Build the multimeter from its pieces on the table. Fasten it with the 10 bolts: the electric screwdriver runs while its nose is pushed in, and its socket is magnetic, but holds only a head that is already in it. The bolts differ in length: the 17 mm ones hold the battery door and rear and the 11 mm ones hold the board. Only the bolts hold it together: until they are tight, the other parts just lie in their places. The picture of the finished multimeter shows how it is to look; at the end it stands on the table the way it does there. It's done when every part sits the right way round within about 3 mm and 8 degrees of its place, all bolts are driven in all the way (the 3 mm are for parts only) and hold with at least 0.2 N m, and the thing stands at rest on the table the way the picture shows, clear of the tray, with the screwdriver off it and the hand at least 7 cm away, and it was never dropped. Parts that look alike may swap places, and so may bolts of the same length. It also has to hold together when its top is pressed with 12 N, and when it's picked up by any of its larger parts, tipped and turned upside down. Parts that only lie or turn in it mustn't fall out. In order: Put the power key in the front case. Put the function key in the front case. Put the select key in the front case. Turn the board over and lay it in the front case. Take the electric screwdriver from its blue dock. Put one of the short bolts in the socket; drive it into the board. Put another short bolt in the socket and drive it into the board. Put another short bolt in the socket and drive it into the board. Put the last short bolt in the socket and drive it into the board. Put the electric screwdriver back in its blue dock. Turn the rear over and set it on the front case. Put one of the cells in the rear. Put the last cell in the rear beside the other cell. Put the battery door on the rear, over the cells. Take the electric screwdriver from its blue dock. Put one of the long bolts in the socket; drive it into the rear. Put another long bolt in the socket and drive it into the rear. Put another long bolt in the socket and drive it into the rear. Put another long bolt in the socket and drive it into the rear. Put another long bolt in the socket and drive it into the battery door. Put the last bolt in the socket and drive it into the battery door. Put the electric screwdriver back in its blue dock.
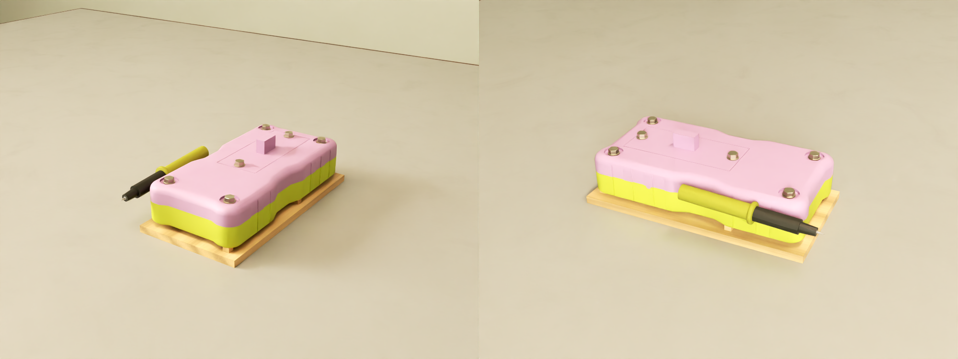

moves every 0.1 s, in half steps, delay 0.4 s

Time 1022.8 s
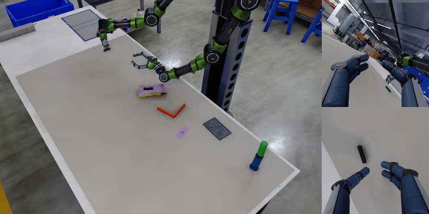C546 R390791698500600503555502416026t500478645i512521647m488521647e483714679 L459761614403479507518444581030t500524646i512477647m488477647e581733590

hold
hold
hold
hold
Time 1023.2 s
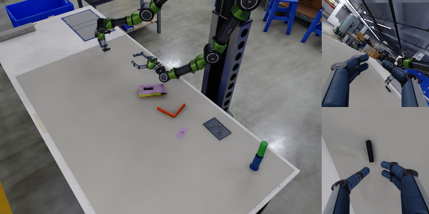C546 R388795700500600500559500420026t500478645i512521647m488521647e480711680 L459761614403479507518444581030t500524646i512477647m488477647e581733590

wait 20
R503498500500498500500t500503500i500497500m500496500
R506500505t500505499i500495499m500495499
R510504513t500513496i500489497m500490497
R520510526500496500500t500519492i500484494m500485494
R527518531500494500500t500497502i500502501m500502501
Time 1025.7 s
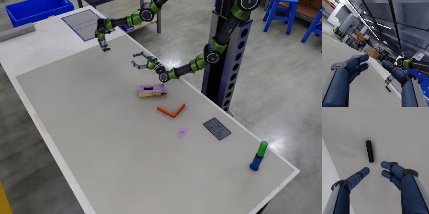C546 R388795700500600500559500420026t500478645i512521647m488521647e480711680 L459761614403479507518444581030t500524646i512477647m488477647e581733590

R528524532500492500500t500491504
R523526529
R514522518
R509518507
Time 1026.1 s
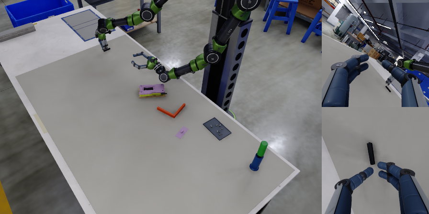C546 R389797703500600500561500421000t500493640i512508643m488509643e483713682 L459761614403479507518444581030t500524646i512477647m488477647e581733590

Rt500499500
R504502501
hold
hold
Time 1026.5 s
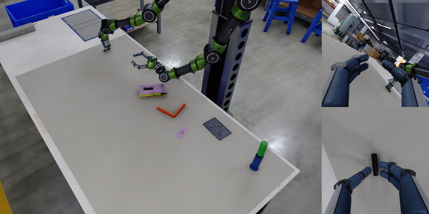C546 R392801708500600500563500423018t500482645i512517647m488517647e484714684 L459761614403479507518444581030t500524646i512477647m488477647e581733590

hold
hold
hold
R503498500
R503500500
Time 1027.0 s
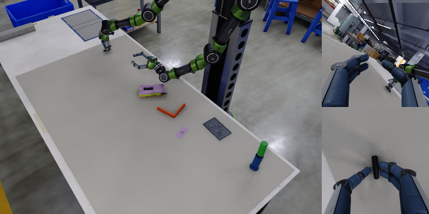C546 R393802708500600500563500422019t500481645i512517647m488518647e484714684 L459761614403479507518444581030t500524646i512477647m488477647e581733590

hold
R503500500
R503500500
R503500500
R503500500
R504502498
hold
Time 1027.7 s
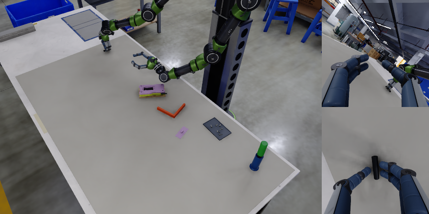C546 R393803708500600500563500423019t500481645i512517647m488518647e483713684 L459761614403479507518444581030t500524646i512477647m488477647e581733590

R504502498
R503496500
hold
hold
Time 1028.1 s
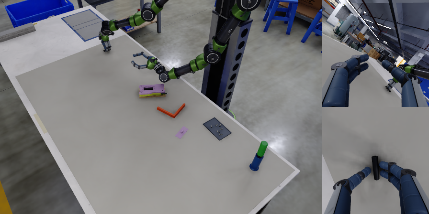C546 R392804708500600500563500422019t500482645i512517647m488518647e483713684 L459761614403479507518444581030t500524646i512477647m488477647e581733590

hold
hold
hold
hold
